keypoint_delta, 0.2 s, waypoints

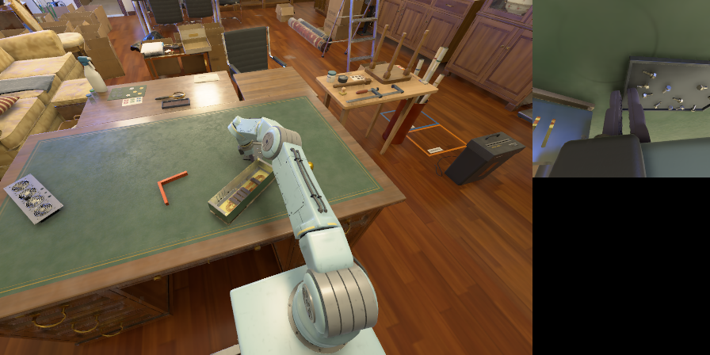R -68 746 751, 22 97 3, -17 1 99, 8. Base. Camera 1523, 0 76 65, 100 0 0

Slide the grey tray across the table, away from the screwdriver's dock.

R476499492495500507497500491
